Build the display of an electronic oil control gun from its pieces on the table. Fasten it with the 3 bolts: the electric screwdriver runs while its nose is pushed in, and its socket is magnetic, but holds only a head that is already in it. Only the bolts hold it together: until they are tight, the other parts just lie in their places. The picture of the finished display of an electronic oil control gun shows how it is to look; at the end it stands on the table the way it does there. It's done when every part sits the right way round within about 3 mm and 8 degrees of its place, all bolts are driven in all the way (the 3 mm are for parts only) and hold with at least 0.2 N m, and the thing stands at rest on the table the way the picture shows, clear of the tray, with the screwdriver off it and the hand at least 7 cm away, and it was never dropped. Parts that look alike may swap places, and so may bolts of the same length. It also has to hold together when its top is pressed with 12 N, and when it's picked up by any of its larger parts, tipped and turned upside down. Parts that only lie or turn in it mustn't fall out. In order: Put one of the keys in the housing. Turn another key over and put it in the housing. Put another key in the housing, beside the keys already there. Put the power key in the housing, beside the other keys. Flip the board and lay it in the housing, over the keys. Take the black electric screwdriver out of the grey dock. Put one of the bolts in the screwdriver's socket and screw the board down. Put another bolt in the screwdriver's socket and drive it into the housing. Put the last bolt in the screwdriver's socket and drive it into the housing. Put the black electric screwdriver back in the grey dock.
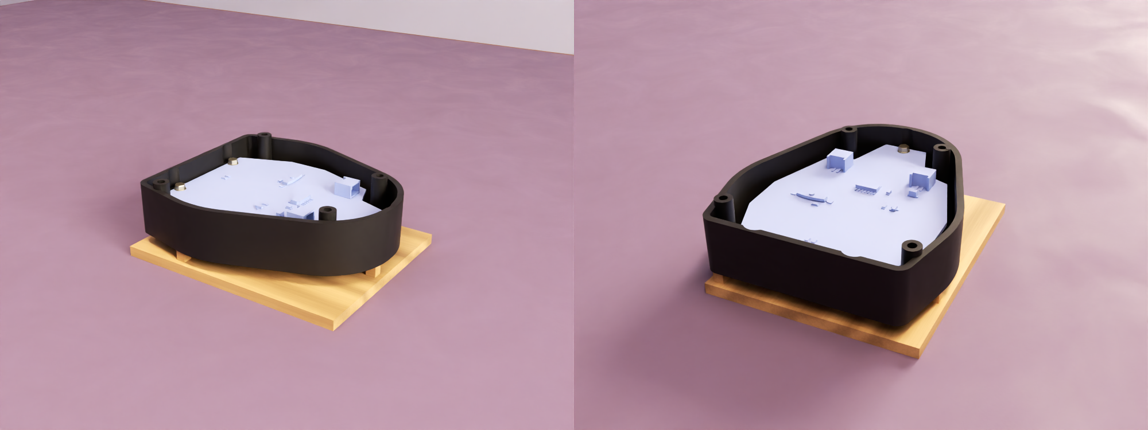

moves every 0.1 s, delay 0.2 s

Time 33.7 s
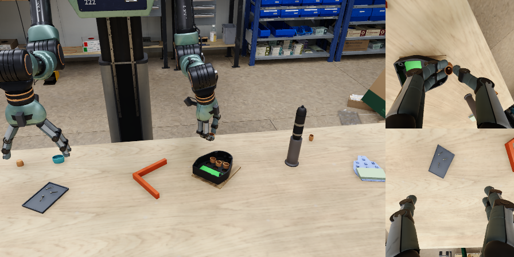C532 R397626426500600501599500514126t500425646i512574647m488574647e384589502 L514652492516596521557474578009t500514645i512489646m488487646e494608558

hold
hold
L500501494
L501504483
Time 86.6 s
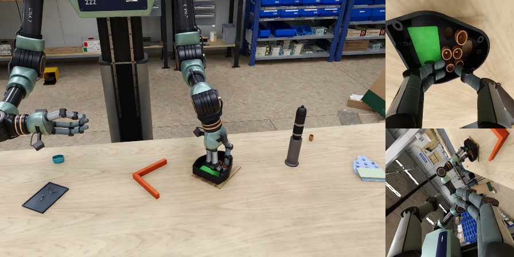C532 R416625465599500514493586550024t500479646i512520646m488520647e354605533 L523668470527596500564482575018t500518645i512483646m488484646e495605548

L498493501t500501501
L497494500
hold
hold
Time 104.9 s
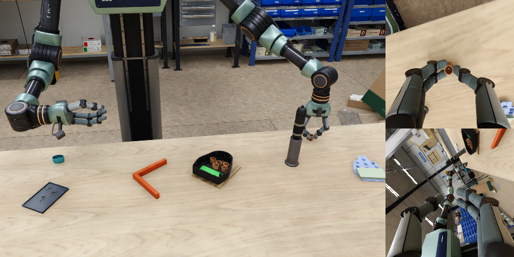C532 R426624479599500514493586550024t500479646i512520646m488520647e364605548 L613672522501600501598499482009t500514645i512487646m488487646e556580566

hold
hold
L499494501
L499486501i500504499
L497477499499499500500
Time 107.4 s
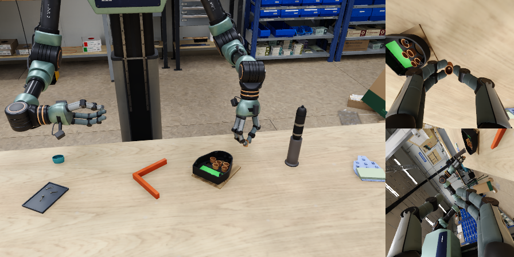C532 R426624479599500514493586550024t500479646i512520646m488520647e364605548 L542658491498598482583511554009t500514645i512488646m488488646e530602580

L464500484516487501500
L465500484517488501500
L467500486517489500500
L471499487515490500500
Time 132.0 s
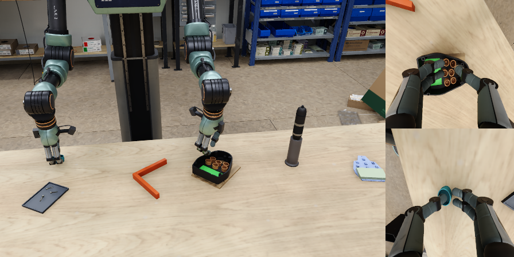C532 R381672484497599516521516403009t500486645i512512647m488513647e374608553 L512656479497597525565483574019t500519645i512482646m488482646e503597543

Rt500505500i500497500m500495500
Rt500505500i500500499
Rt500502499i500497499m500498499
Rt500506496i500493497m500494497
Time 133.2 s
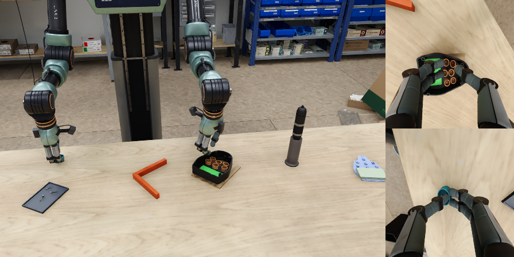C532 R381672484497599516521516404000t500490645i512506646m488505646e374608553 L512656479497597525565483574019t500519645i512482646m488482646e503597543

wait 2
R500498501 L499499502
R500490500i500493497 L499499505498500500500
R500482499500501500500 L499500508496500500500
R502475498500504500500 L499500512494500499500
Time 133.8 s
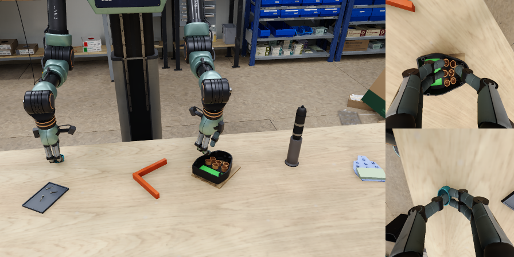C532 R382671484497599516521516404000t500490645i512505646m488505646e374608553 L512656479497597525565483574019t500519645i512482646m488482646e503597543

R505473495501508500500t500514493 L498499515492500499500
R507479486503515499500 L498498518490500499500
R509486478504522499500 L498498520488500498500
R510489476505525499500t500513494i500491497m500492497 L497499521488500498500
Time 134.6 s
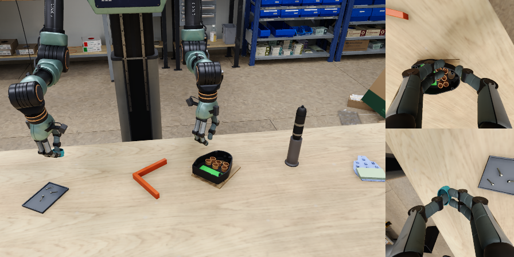C532 R387657471508597523477525406000t500490646i512505646m488505646e374603538 L510656492501600497565502576019t500519645i512482646m488482646e498608570

R509491481503521499500 L498501513493500499500
R507493487502515499500 L498500509495500499500
R504495492502510499500 L499500507497500499500
R502497497 L499499504
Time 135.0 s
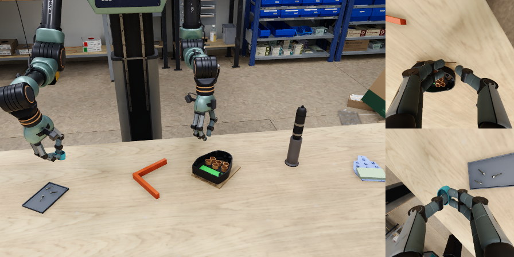C532 R392653462517595525448530420000t500490646i512504645m488505646e375598528 L509656498502599484565510575020t500519645i512482646m488482646e496610584

R501498500499501500500
R500499501
hold
hold
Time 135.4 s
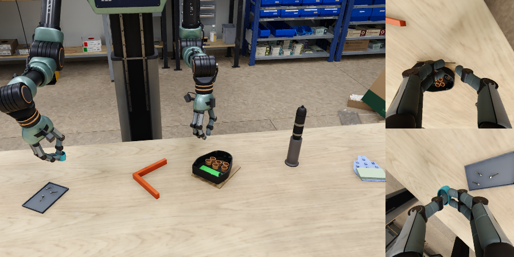C532 R393652461519595524443531424000t500490646i512504645m488505646e375597525 L509656499503598483565511575020t500519645i512482646m488482646e495610587

B500502500
B500508500
B500517500
L503500502 B500526500
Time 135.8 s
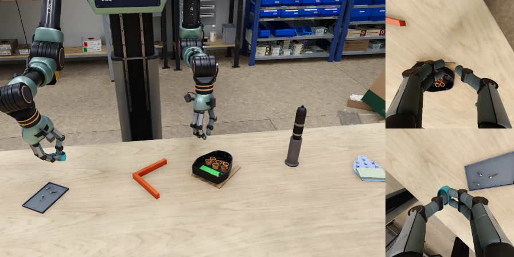C532 R393652461519595524443531424000t500490646i512504645m488505646e375597525 L509656499503598483565511575020t500519645i512482646m488482646e496610587

B500534500
B500541501
B500547501
B499553500
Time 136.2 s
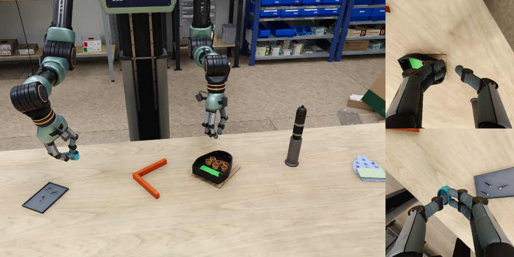C532 R405652463519595524443531424000t500490646i512504645m488505646e385597527 L521656501503598483565511575020t500519645i512482646m488482646e506610589

B499560500
B500563500
B500566501
B500570501
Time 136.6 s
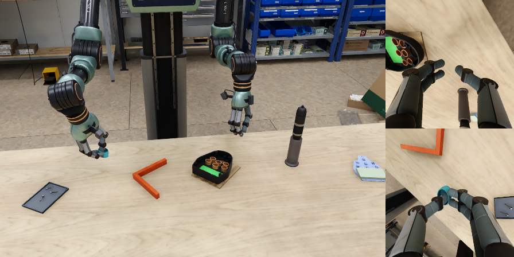C532 R429652466519595524444531423000t500490646i512504645m488505646e408597531 L545656505503598483565511575020t500519645i512482646m488482646e528610593

B500573501
B500572500
B500570500
B500570501
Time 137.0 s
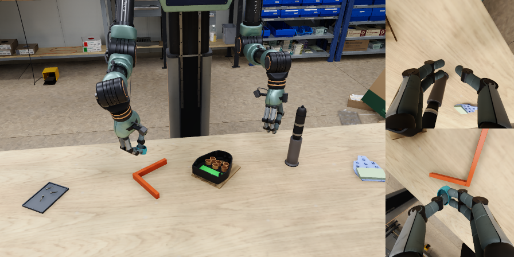C532 R459652471519595524444531423000t500490646i512504645m488505646e437597535 L575656510503598483565511576020t500519645i512482646m488482646e558610597

B500567501
B500562500
B500558500
B500554500
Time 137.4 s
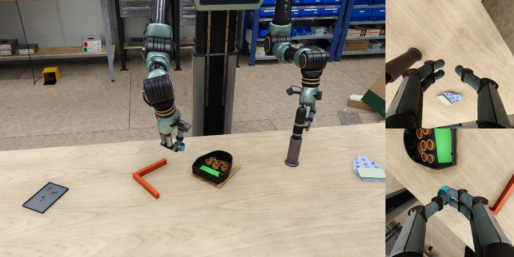C532 R489652475519595524444531423000t500490646i512504645m488505646e467597539 L605656514503598483564511576020t500519645i512482646m488482646e587610602

B500547500
B500540501
B499532501
B500525500
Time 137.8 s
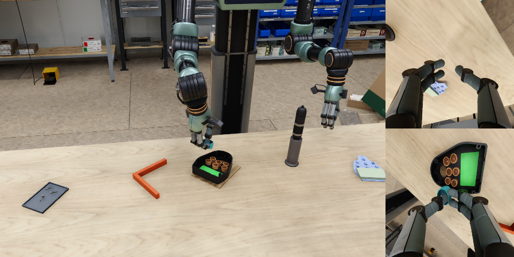C532 R511652479519595524444531423000t500490646i512504645m488505646e490597543 L627656518503598483564512576020t500519645i512482646m488482646e610610605

B500516500
B500508500
hold
hold
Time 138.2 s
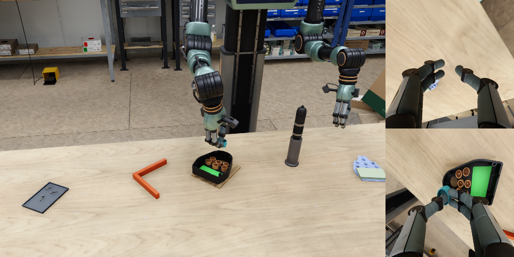C532 R520652480519595524444531423000t500490646i512504645m488505646e501597545 L636656520503598483564511576020t500519645i512482646m488482646e621610607

hold
hold
hold
hold
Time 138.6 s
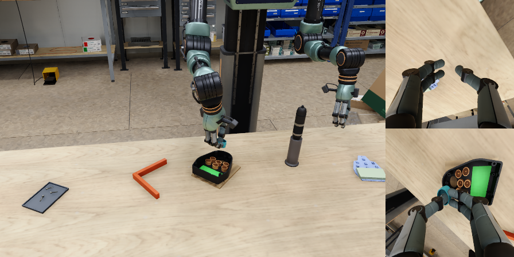C532 R520652480519595524444531423000t500490646i512504645m488505646e502597545 L636656519503598483564511576020t500519645i512482646m488482646e622610607

hold
R500499501
hold
hold
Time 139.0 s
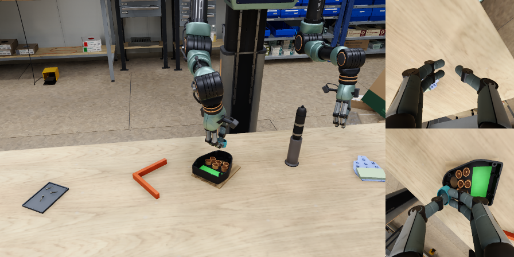C532 R520652480519595524444531423000t500490646i512504645m488505646e502597545 L636656519503598483564511576020t500519645i512482646m488482646e622610607

hold
R500502501
R501508500
R501513499
R501514499
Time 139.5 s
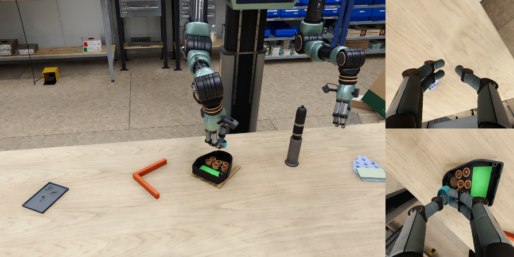C532 R520653480519595524444531423000t500490646i512504645m488505646e502597545 L636656519503598483564511576020t500519645i512482646m488482646e622610607

R501510500
R501504501
hold
R500499502500501500500
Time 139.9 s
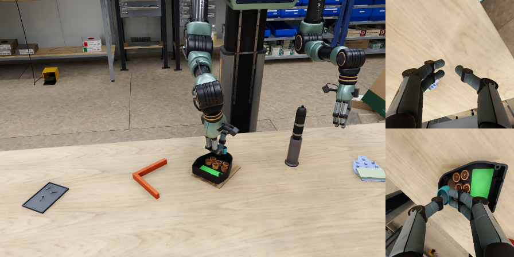C532 R521659479519595524444531423000t500490646i512504645m488505646e503596544 L636656519503598483564511576020t500519645i512482646m488482646e622610607

hold
R500499501
hold
hold
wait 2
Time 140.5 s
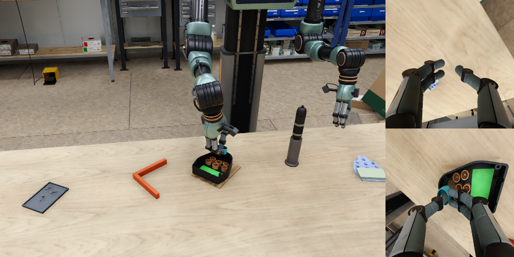C532 R521659480519595524443531424000t500490646i512504645m488505646e503596544 L636656519503598483564511576020t500519645i512482646m488482646e622610608

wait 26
R500500501
R501505499504500498500
R502511498508500497500
R501514498507500498500
R501514500
R500511501
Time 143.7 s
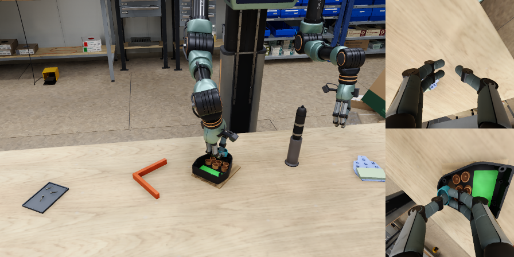C532 R521662479522592531444538426000t500490646i512504645m488505646e504593539 L636656520503598483564511576020t500519645i512482646m488482646e622610608

R500508502
R500504502
hold
hold
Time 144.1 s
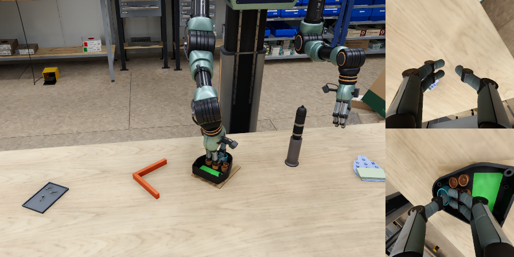C532 R521667479522592533444539427000t500490646i512504645m488505646e504590536 L636656519503598483564511576020t500519645i512482646m488482646e622610608

hold
hold
hold
hold
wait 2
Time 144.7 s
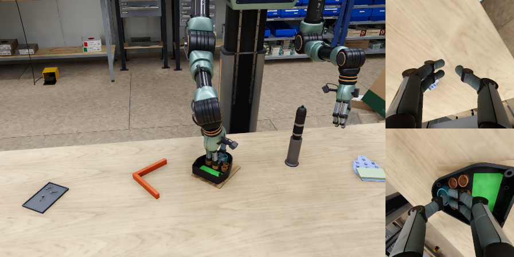C532 R521667479522592532444539427000t500490646i512504645m488505646e505590536 L636656519503598483564511576020t500519645i512482646m488482646e622610608

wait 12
R500499501500500499500
hold
R500498501500500500500
hold
hold
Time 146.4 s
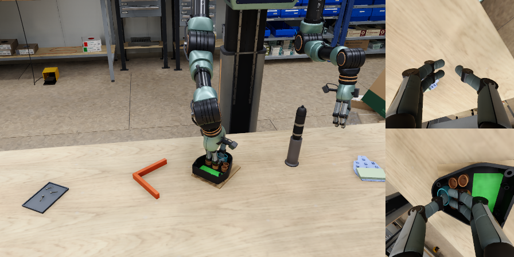C532 R521667479522592532445539427000t500490646i512504645m488505646e504590536 L636656519503598483564511576020t500519645i512482646m488482646e622610608

hold
hold
hold
hold
R500499501
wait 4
R500499502
hold
hold
hold
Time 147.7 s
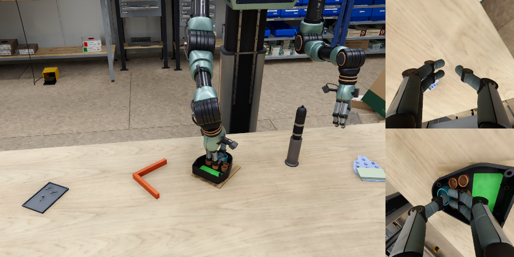C532 R521667479522592532445539427000t500490646i512504645m488505646e504590536 L636656519503598483564511576020t500519645i512482646m488482646e622610608

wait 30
Rt500512494i500494497m500494497
Rt500506497i500500499m500500499
Rt500499499i500506501m500506500
Rt500497500i500507501m500507501
Rt500496500i500507501m500507501
Ri500506501m500504501
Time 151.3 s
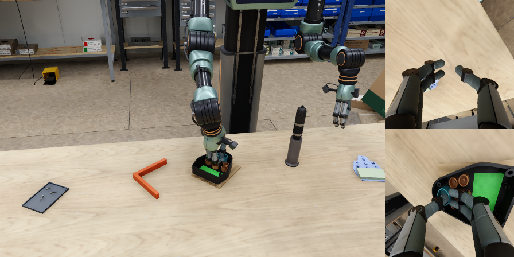C532 R521667479522592532444539427000t500490645i512507645m488506645e504590536 L636656519503598483564511576020t500519645i512482646m488482646e622610608

R499500501t500499500i500506502m500504501
hold
Ri500506502
hold
Rm500504501
Ri500506503m500504502
Ri500507503
Rm500504502
hold
Ri500507503m500504502
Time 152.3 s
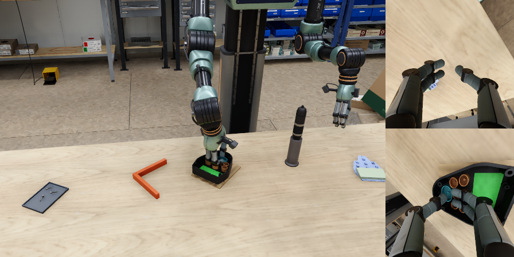C532 R521667479522592532445539427007t500487645i512511646m488511646e504590536 L636656520503598483564511576020t500519645i512482646m488482646e622610607

hold
Ri500508503
Rm500505502
hold
hold
Ri500509503
hold
hold
hold
Ri500510503m500506502
hold
hold
hold
Ri500510503
hold
Rm500506501
hold
hold
hold
Ri500511503
Rm500504502
hold
hold
hold
Rm500503502
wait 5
Rm500503501
hold
Ri500509503
hold
hold
hold
hold
Rm500503500
L500499500500501500500t500504500i500496500m500496500
R500500502 L500500495501505500500
R499498502 L500500490503510500500t500504500i500495500m500495500
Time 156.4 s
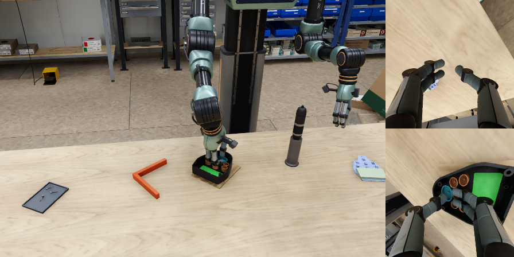C532 R521666479522592532445539427009t500487645i512512647m488512647e504590536 L636656520503598483564511576020t500519645i512482646m488482646e622610607

R499495502m500500501 L501500484505517500500t500509500i500490500m500490500
R499493501i500506502m500498500 L501500481506523499500t500504500i500495500m500495500
R501491501i500503501 L500500478507526499500t500510500i500489500m500489500
R501489502i500496498m500498499 L499501477508527500500t500504500i500496500m500496500
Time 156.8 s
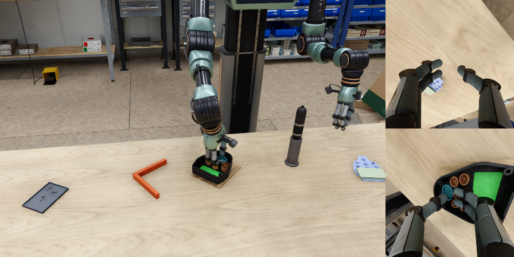C532 R521665479522592532445539427012t500487645i512517648m488515647e504591536 L636657515501599487575508566031t500525645i512476646m488476646e624609601

R501488502i500493497 L500501477508527500500t500511500i500489500m500489500
R500488502i500493498 L500500478507527499500t500504500i500497500m500497500
R500490502 L500500479507526499500t500511500i500489500m500489500
R499493502 L499501480506524500500t500503500i500496500m500496500
